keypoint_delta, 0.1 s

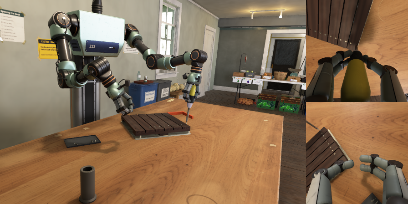R -83 249 925, 60 80 5, -22 23 -95, 11, tips 0 -15 129, 12 14 131, -12 13 130. L 218 226 1157, -11 99 -6, 80 13 59, 23, tips 0 21 145, 12 -19 146, -12 -21 146. Base. Camera 1168, 1 21 98, 100 -5 0

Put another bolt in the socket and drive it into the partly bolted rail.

R500500500501499504499501495t500500500i500500500m500500500 L484500486500499503523506520t500480491i500515495m500517494 B500500500
